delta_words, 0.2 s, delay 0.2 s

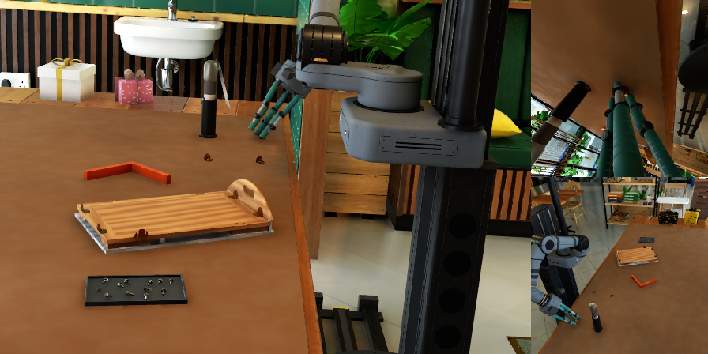R 12 503 2182, -54 81 -23, 74 59 32, 28. Base. Camera 528, 2 28 96, 100 -6 0

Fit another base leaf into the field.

R right 5 down 4 away 2 tipaway 3 tipright 7 close 4
